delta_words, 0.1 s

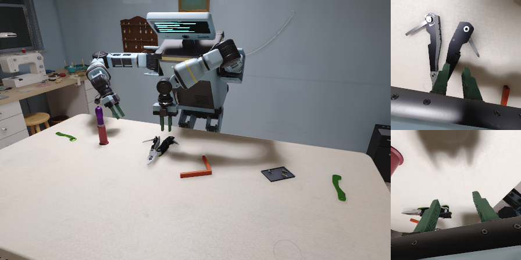R -414 498 1324, 49 85 -18, 9 16 98, 61. L -141 491 1130, -2 100 -2, 99 2 -16, 24. Base. Camera 601, 0 40 91, 100 0 0

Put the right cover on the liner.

R left 53 down 2 away 9 tipaway 5 cw 6 tipleft 5 close 4 L down 1 B500500500
